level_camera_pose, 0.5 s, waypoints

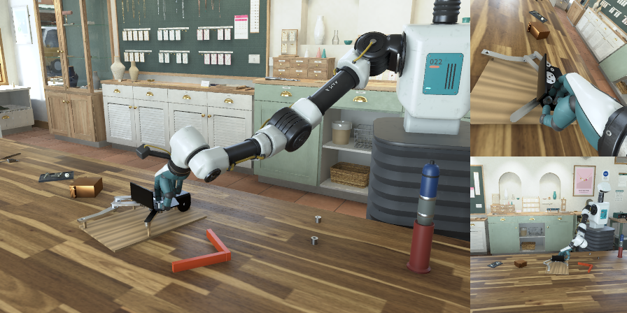R -194 421 1010, -16 99 -6, -41 -1 91, 12, tips 18 28 107, 18 66 108, 7 43 74, -10 40 66, -21 39 59. Base. Camera 474, 0 27 96, 100 0 0
R452605502484599494459499591012t500500500i500500500m500500500r500500500l500500500 B500500500

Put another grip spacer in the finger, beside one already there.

R451588503484599494459499591015t499498500i499502500m500501500r500500499l500500499
